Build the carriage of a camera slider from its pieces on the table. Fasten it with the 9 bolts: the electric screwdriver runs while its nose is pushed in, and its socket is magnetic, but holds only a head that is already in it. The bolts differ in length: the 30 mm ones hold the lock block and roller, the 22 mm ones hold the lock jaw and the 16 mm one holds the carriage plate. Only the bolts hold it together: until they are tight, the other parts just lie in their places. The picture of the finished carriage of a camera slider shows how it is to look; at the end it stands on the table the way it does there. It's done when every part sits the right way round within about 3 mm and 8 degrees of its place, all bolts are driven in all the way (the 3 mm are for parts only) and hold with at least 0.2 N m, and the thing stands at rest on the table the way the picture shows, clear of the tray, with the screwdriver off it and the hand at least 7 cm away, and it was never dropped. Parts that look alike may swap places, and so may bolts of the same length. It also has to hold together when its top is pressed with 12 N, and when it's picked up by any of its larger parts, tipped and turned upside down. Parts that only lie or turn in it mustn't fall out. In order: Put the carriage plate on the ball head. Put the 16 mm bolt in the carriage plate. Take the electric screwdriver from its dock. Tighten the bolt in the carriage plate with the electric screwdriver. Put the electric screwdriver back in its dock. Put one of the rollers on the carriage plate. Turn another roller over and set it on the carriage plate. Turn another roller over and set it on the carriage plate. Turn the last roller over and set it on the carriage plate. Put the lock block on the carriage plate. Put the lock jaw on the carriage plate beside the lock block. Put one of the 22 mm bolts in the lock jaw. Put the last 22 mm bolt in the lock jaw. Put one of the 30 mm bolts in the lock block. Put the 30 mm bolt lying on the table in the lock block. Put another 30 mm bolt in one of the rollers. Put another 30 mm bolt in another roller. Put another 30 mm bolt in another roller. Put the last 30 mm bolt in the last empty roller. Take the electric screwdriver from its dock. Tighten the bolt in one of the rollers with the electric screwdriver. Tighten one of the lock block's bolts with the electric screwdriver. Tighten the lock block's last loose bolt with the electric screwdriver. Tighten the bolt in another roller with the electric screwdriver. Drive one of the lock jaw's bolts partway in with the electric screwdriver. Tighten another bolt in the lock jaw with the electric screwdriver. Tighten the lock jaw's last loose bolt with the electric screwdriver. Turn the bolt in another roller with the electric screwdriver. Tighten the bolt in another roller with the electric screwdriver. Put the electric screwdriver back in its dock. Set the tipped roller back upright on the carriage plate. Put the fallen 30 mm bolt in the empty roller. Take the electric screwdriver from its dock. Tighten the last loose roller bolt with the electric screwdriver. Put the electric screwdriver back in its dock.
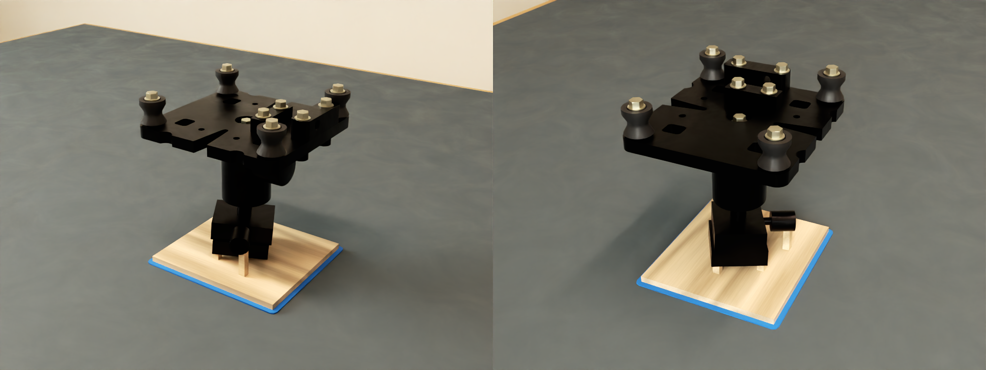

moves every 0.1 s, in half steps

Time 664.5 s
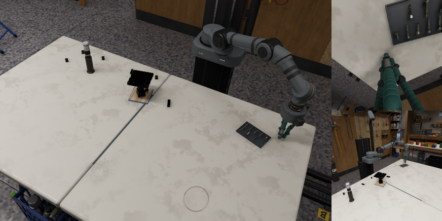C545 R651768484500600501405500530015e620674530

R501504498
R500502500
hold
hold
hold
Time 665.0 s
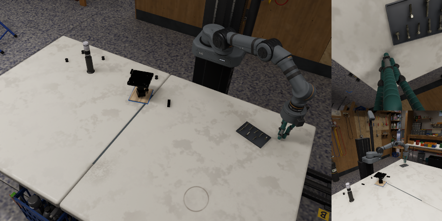C545 R652768484500600500405500530015e620675530

hold
R500502500500500500515
R498502499500500500510
hold
R498500499
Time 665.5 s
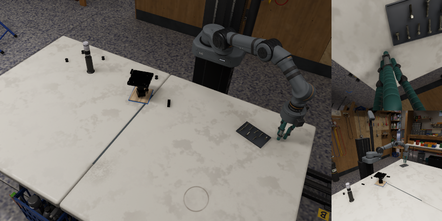C545 R651768483500600501405500530025e620675530

hold
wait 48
R500498500
R500486500
R498472499
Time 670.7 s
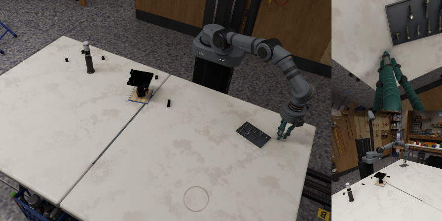C545 R651767483500600501405500530025e620674530

R497460498
R489458498500500500503
R467470493500496500500
R442486487500494500497
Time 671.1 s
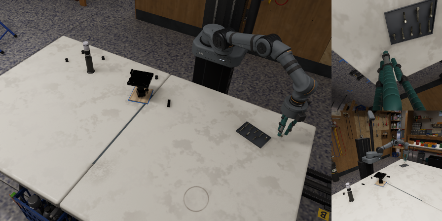C545 R648759483500600500404500529028e617669530

R426494482500492500500
R425498481500490500500
R435504483502492501500
R451512488502494501500
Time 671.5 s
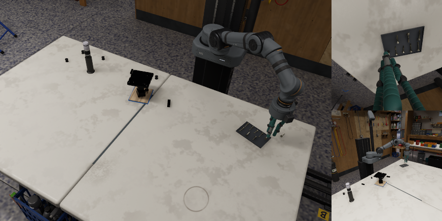C545 R633759479500600500403500523022e607666528

R474520493
R494524498
R502516501
hold
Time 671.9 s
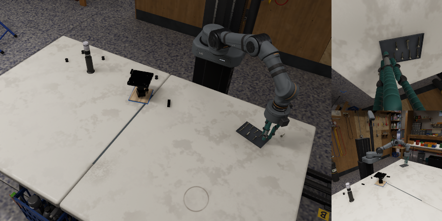C545 R630763478500600501402500522022e605667527

hold
hold
hold
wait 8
R500506500
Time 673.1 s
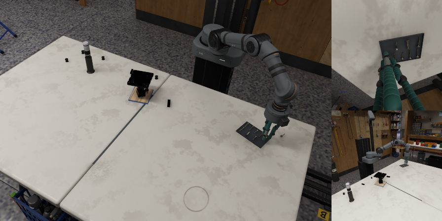C545 R630763478500600501402500522022e605667527

R500510500
R498512499
R501510498
R501510498
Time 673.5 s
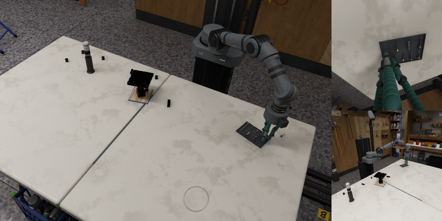C545 R630765478500600501402500522022e605669526

R500510500
R500510500
R500510500
R500508500
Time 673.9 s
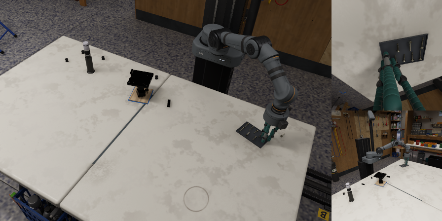C545 R630767478500600501402500522022e606670526

R500500500
hold
hold
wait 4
R500500500500500500478
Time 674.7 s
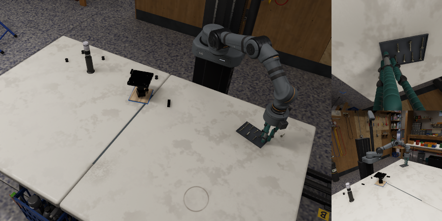C545 R630767478500600501402500522022e606670526

hold
hold
hold
hold
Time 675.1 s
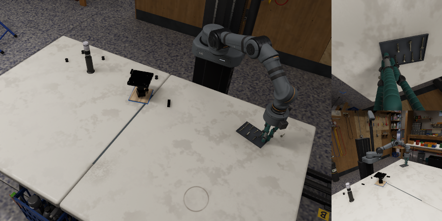C545 R630767478500600501402500522015e606670526

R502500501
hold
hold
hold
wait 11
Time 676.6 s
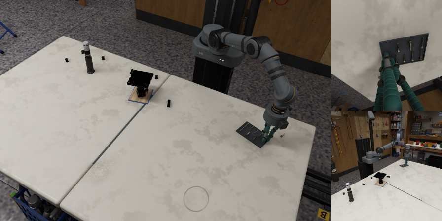C545 R630767478500600501402500522015e606670526

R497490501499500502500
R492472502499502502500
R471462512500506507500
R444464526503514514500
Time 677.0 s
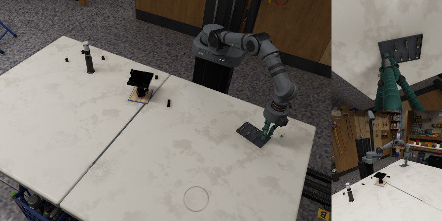C545 R627762479498600500403498524015e604665528

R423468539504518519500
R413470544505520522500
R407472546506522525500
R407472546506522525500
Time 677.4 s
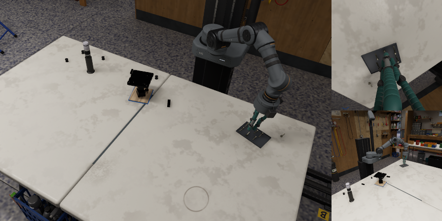C545 R609756488484599503409484538016e599656532

R407472546506520525500
R408472549506520525500
R409472547506522525500
R409470544506522525500
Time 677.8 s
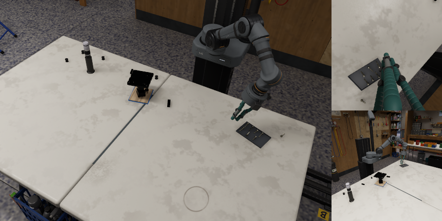C545 R590750498469594510420468550015e593649536

R407470543505522527500
R407472543505522527500
R407472543505522527500
R407474543503520525500
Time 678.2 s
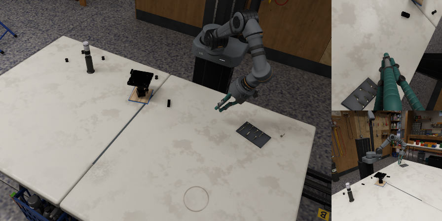C545 R570744507455587518435454561015e587645539

R407476543502520527500
R407478546502520527500
R409480544499518528500
R407482546499516528500
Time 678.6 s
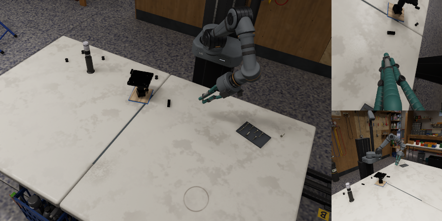C545 R550739516442578525454444569015e581643540

R407482546496516528500
R407482546496516528500
R406484545495516530500
R403488541495514530500
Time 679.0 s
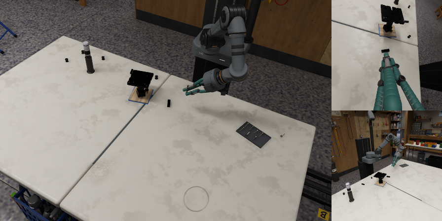C545 R530735526431566531475439575015e574642541

R403490541495512530500
R405490546492512531500
R406492547492512531500
R407492546492512531500
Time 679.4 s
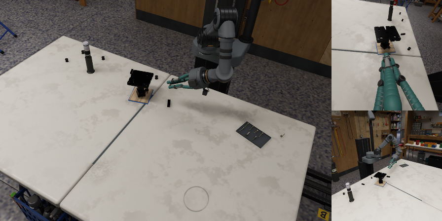C545 R510733536421551535495439579015e565644539

R407492546492512531500
R406492547494512529500
R406492547495512530500
R406492547494512532500
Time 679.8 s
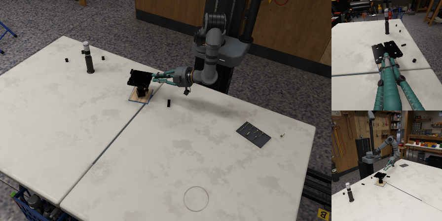C545 R490731546416535540516444582015e553650536

R417496542494510529500
R431500535495508523500
R454510521497506517500
R479522508
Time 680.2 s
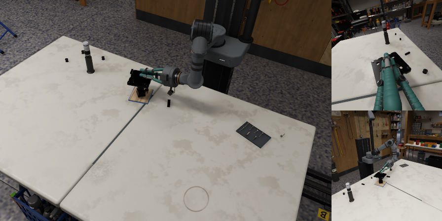C545 R475731553414522545531451582015e541658533

R496522500
hold
R500502500
hold
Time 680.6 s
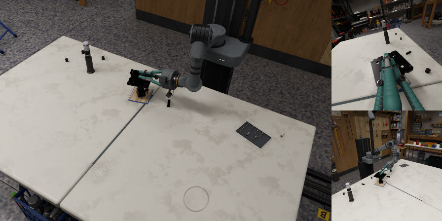C545 R474734553414522545531452582015e540661532

hold
hold
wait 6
R500502500504500498500
R502504501508500495500
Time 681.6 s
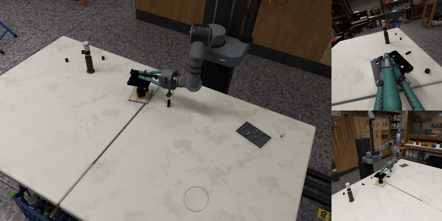C545 R474734553414522546530450581015e540661532

R502506501507500497500
R500504500
hold
R500502500
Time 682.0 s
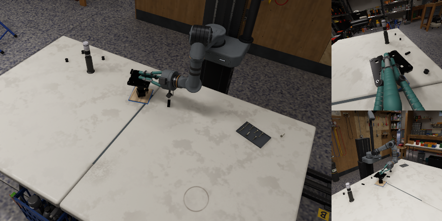C545 R474735553414522546530448580015e540662531

hold
R500502500
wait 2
R500502500
hold
